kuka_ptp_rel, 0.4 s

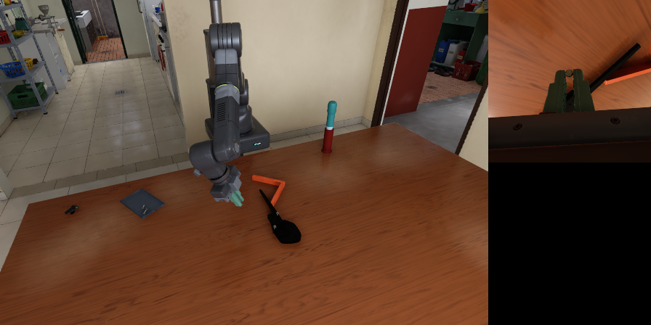R joints 20 55 66 23 71 103, 594 -173 71, -4 40 -92, -72 62 30, 8. Torso joints 420. Base. Camera 1305 -374 703, -80 25 -55, 33 94 -4

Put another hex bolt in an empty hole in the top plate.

PTP_REL {A1 -9.98, A2 3.44, A3 -7.24, A4 -13.47, A5 6.23, A6 10.44}
GRIP(0.1)
